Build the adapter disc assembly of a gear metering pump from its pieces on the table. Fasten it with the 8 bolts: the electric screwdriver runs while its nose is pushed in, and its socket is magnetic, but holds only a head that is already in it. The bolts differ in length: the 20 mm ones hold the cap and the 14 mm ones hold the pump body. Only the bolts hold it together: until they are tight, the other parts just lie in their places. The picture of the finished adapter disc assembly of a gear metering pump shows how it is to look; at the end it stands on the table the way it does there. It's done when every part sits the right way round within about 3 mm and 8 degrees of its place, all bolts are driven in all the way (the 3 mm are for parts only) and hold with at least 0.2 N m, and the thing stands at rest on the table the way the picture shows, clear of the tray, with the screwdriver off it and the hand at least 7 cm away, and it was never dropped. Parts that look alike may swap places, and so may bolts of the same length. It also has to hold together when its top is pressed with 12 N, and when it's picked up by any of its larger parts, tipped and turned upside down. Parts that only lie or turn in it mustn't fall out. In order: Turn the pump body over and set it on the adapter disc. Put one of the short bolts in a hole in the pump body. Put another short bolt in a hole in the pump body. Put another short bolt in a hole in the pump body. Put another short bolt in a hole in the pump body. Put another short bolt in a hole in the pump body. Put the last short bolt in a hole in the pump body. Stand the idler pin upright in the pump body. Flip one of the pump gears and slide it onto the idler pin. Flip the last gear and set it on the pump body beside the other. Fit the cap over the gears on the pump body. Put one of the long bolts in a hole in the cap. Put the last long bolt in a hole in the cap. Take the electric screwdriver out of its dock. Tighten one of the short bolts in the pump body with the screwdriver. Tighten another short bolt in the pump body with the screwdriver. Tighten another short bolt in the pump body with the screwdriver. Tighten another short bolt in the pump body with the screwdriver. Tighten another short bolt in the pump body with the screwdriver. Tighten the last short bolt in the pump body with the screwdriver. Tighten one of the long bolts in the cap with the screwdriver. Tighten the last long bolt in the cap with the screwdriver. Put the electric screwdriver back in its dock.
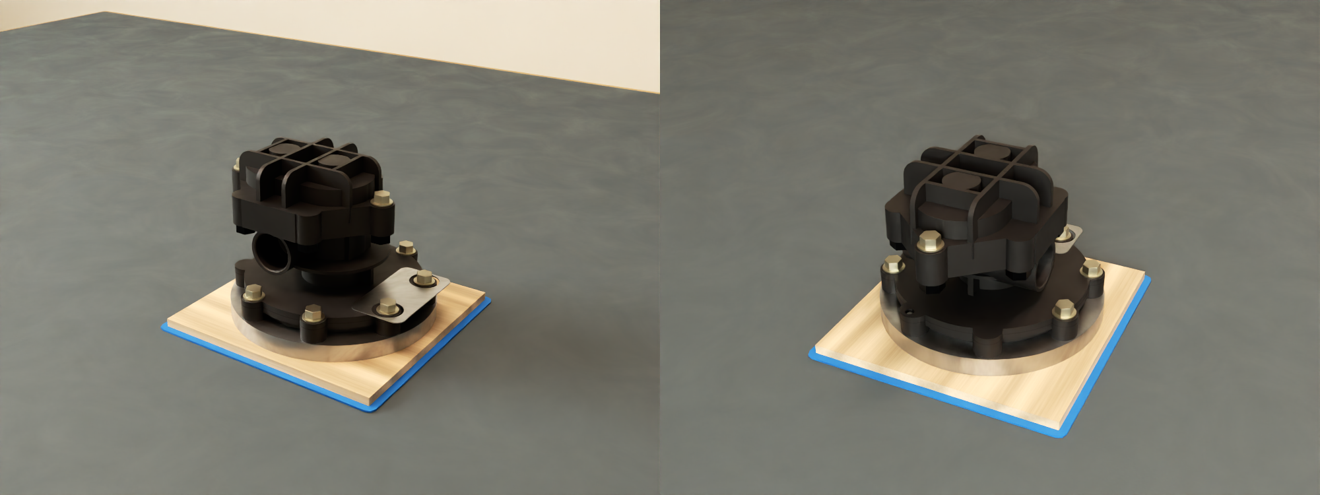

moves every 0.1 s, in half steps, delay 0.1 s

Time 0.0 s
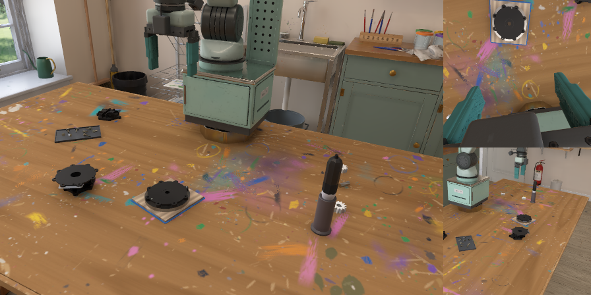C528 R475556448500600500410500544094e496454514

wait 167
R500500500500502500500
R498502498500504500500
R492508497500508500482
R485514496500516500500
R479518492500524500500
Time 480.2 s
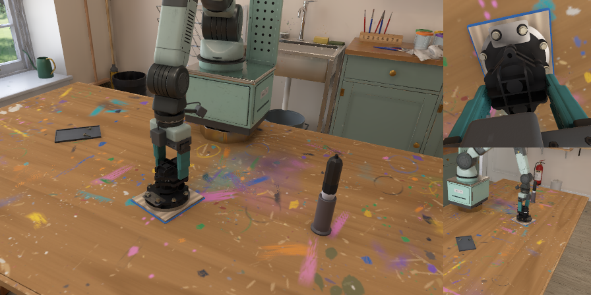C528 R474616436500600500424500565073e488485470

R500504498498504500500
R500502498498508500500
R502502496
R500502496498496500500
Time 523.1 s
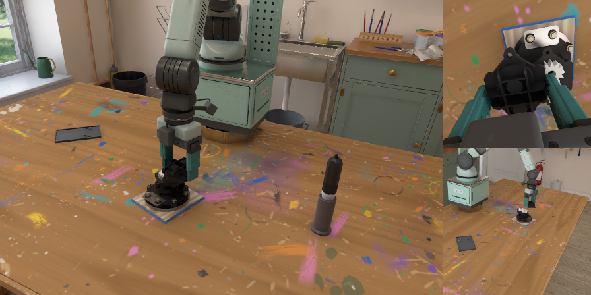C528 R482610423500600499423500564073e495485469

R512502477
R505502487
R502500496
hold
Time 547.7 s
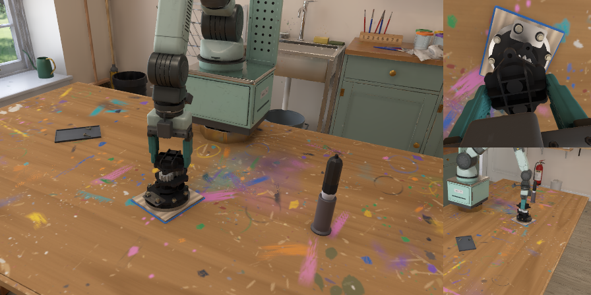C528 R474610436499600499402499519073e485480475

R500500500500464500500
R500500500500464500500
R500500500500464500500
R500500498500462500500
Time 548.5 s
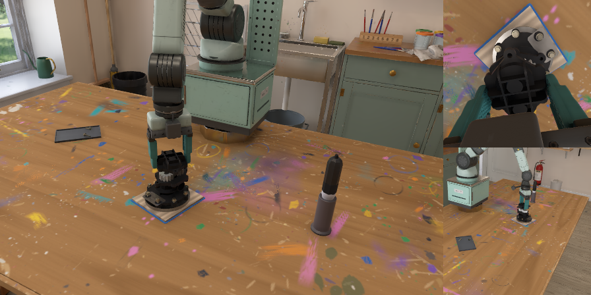C528 R474610435500600500408500461073e479481476

R500500502500464500500
R502500502500464500500
R500500500500464500500
R500498500500464500500
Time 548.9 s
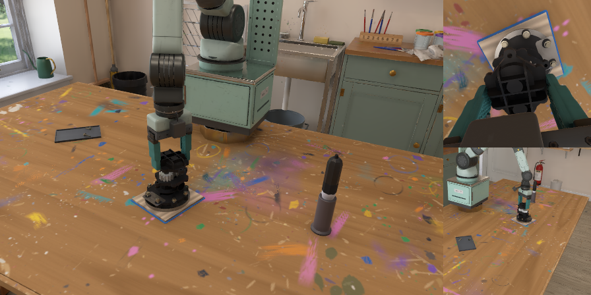C528 R474610436500600500420499440073e477481477

R500498500500464500500
R500500500500464500500
R500500500500464500500
R500500500500464500500
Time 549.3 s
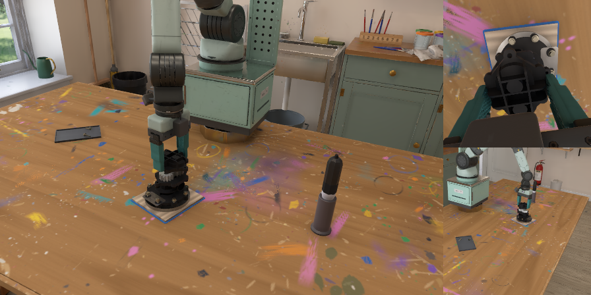C528 R474610436500600500443499418073e474482478

R500500500500464500500
R500500500500464500500
R500500500500464500500
R500500500500464500500
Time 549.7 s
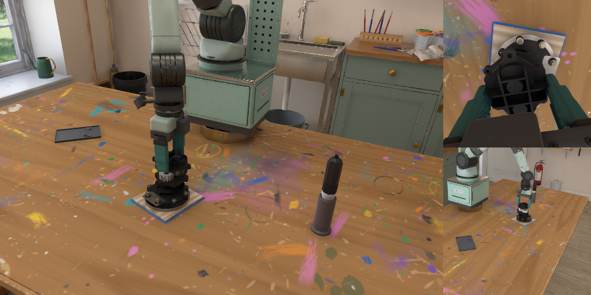C528 R474610436500600500468500405073e471482479

R500500500500464500500
R500500500500464500500
R500500500500464500500
R500500500500464500500
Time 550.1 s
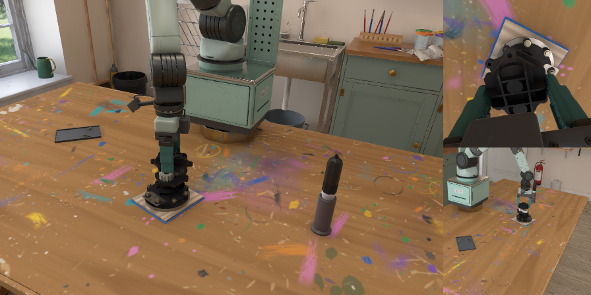C528 R474610436500600500496500400073e468483480

R500500500500464498500
R500500500500464500500
R500500500500462500500
R500500500500464500500
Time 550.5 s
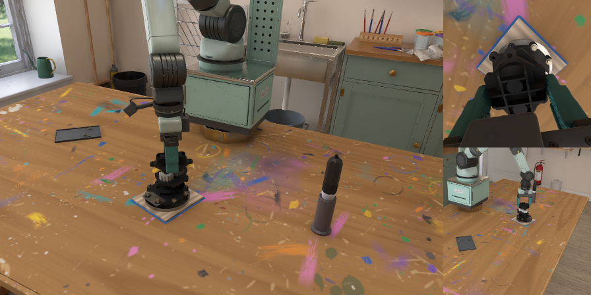C528 R474610436500600500524500403073e464484481

R500498500500464500500
R500500500502464500500
R500500500502464500500
R500500500500464500500
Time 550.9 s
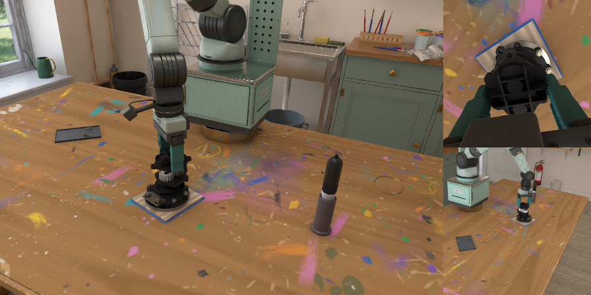C528 R474610436501600501549500413073e461486482

R500500500500464498500
R500500500500466498500
R500500500500472500500
R500500500500482500500
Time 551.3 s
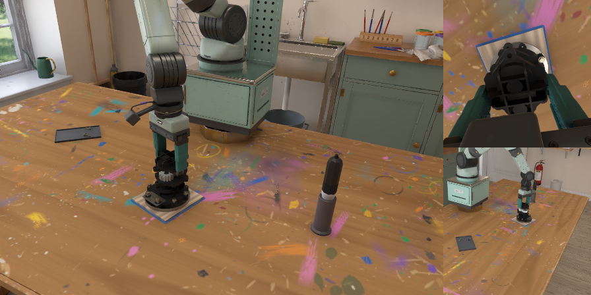C528 R474610436501600501569500428073e458487483

R500500500500490500500
hold
hold
hold
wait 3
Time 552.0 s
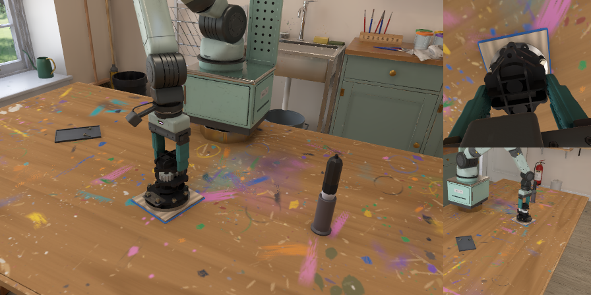C528 R474610436501600501575500434073e457488483

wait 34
R500502500502498504500
R502504498505498508500
R502506498507500509500
R502508498509500511500
R502508498509500511500
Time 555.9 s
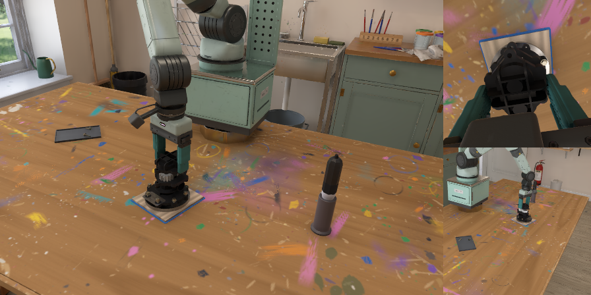C528 R474611435496600504576506435073e460488481

R502506498509500511500
R502506498509500511500
R502508498509500509500
R502508498507500507500
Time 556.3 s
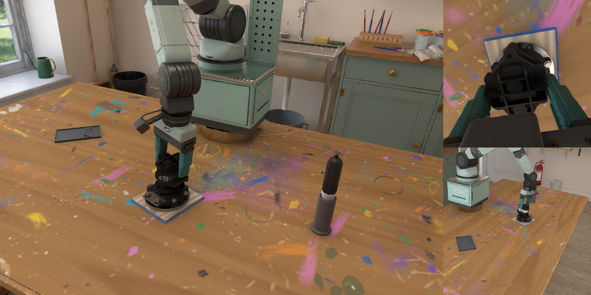C528 R475613435488599511575517436073e465491476

R500508498
R498504500
R496502502
R496500504
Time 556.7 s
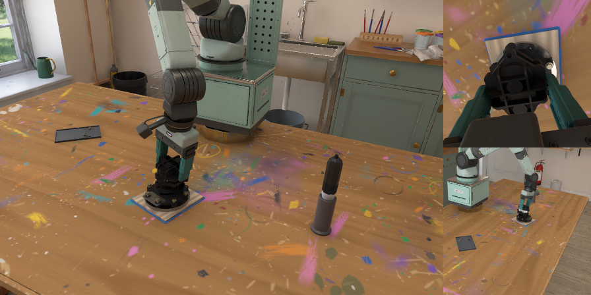C528 R475614435485598514574521436073e466492473

R496500504
R496502502495500494500
R498502502491500489500
R498502502489500487500
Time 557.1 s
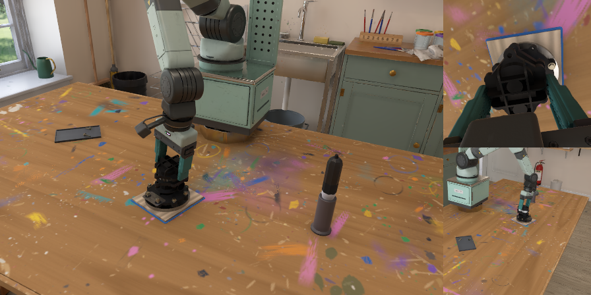C528 R474614435485598514574520436073e465492474

R498502500489500487500
R500502500489500487500
R500502500491500489500
R500502498493498493500
